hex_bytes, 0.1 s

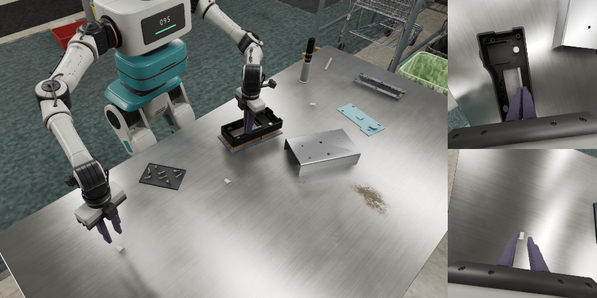R -314 904 560, 0 100 0, 59 0 81, 27. L 105 919 1039, 0 100 1, 50 1 -86, 4. Base. Camera 1745, 1 70 71, 100 -1 0

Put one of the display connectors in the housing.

8007FF83F800800800C94800800806800800800FFF800800800
